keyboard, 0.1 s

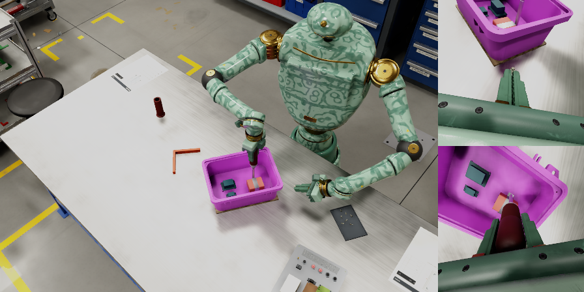R 69 1323 1057, 0 100 0, 54 0 84, 35. L 250 1438 963, -74 54 39, 47 0 88, 2. Base. Camera 1521, -4 76 64, 100 6 0

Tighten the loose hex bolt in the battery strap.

R> s1 x13 L> x2
